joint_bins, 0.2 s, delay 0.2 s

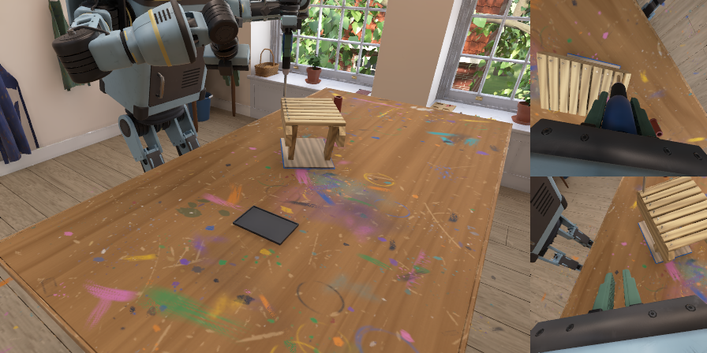R joints 98 43 -70 96 -61 88 115, 446 -130 317, -31 54 -78, 87 50 0, 15. L joints 112 51 -76 119 101 -104 -74, 400 223 342, 0 -1 -100, -59 81 0, 36. Torso joints 470. Base. Camera 1076 -859 563, -50 71 -50, 81 58 2

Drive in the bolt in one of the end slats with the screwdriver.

128 128 128 128 128 128 128 35 128 128 128 128 128 128 128 0 128 128 128 128
